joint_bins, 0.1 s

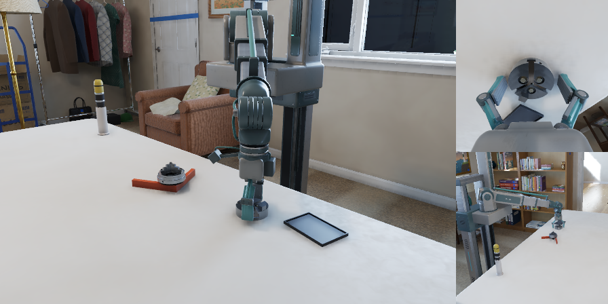R joints -45 75 111 111 0 -75 105, 518 458 10, 0 0 -100, -87 -50 0, 92. Torso joints 688. Base. Camera 1104 983 405, -66 -68 -31, -72 69 0

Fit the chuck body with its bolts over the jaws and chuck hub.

128 128 128 128 128 128 128 169 128 128 128 128
